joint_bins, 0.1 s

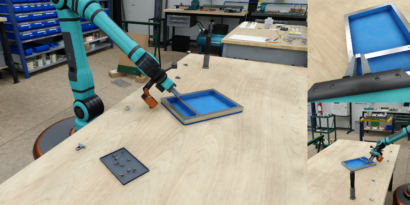R joints 14 -11 134 54 44 87, 578 -2 49, 50 45 -74, 67 -74 0, 14. Base. Camera 812 -1023 518, -29 85 -44, 94 33 0

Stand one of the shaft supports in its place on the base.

128 128 128 128 128 128 68 128 128 128
